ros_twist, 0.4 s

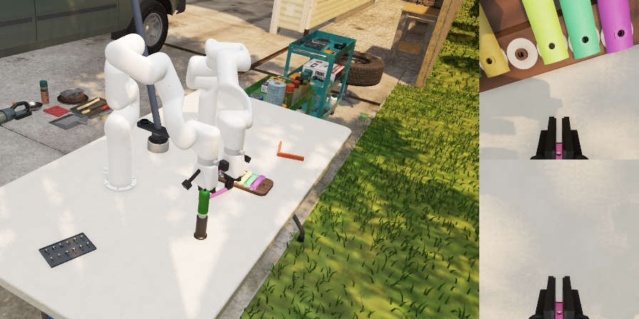R 404 -258 52, 0 0 -100, -96 28 0, 7. L 443 -123 51, 0 2 -100, 96 -26 0, 6. Camera 1057 -1475 1010, -34 80 -49, 88 46 12

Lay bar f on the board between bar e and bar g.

right_twist: {linear: {x: 0.018, y: 0.149, z: 0.006}, angular: {x: 0.00, y: 0.00, z: 0.24}}
right_gripper: {position: 0.008}
left_twist: {linear: {x: -0.011, y: 0.157, z: 0.008}, angular: {x: -0.02, y: 0.00, z: 0.25}}
left_gripper: {position: 0.008}
